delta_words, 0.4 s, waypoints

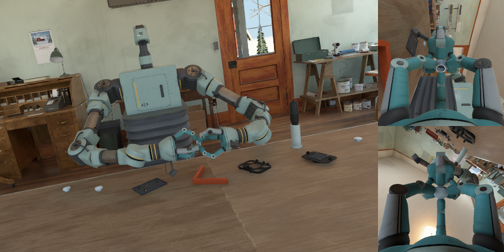R -17 347 1089, 99 0 14, -14 -1 99, 25, tips 0 -20 132, 17 11 131, -18 10 132. L -19 347 1088, -99 -1 -14, 8 -86 -50, 22, tips 0 19 132, 17 -10 133, -17 -9 132. Base. Camera 1247, -4 24 97, 99 15 0

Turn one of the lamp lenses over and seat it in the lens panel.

R right 0 close 15t500503499i495498497m503498499 L left 3 close 7t500497499i496503499m503502499 B500500500
